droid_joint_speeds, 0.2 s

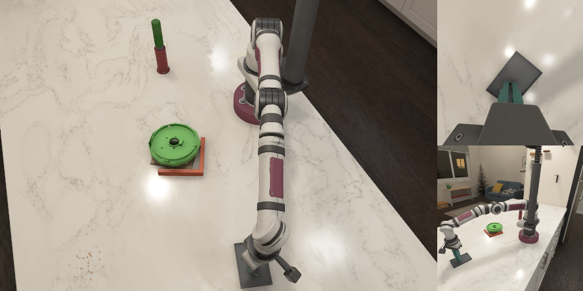R joints -64 78 31 -31 91 111, 262 490 19, 3 -11 -99, -95 -30 1, 6. Camera 464 763 943, -23 -56 -80, -92 39 -1

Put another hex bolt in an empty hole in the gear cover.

[0.00, -0.09, 0.22, 0.08, -0.21, 0.12, 0.86]
